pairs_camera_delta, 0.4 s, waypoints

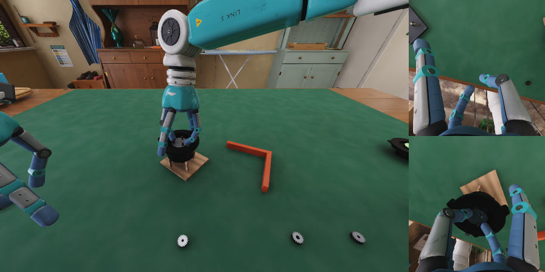R -60 7 360, -8 92 37, 94 20 -29, 26, tips 0 -19 122, 76 0 122, 0 20 122, -76 0 121. L -253 73 198, 0 82 58, 45 -52 73, 17, tips 0 15 123, 93 0 111, 0 -15 123, -95 0 110. Base. Head -3 35. Camera 299, 0 -82 -58

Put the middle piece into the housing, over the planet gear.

R: position x=+1 y=+1 z=+1 rotation rx=-0.1 ry=+0.0 rz=+0.1 grip=-3 thumb thumb_x=+0 thumb_y=-3 thumb_z=+1 index index_x=+17 index_y=+0 index_z=-10 middle middle_x=+0 middle_y=+2 middle_z=+0 ring ring_x=-18 ring_y=+0 ring_z=-11 | L: position x=+0 y=+0 z=+0 thumb thumb_x=+0 thumb_y=+0 thumb_z=+0 index index_x=+3 index_y=+0 index_z=-3 middle middle_x=+0 middle_y=+0 middle_z=+0 ring ring_x=-2 ring_y=+0 ring_z=-2 | base forward=+0 left=+0 turn_left=+0.0 | head pan=+0.1 tilt=+0.0
